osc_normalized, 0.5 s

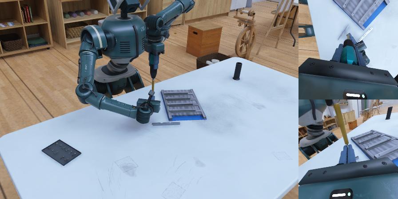R 393 -73 854, -64 76 -12, 76 64 1, 2. L 385 -67 1036, 0 0 -100, 99 -11 0, 33. Base. Camera 1356 -873 1575, -67 54 -50, 62 79 3

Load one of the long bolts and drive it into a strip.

[0.004, -0.009, -0.007, -0.006, 0.002, 0.000, 0.84, 0.001, -0.002, 0.013, 0.000, 0.000, 0.000, 0.99, 0.000, 0.000, 0.000]
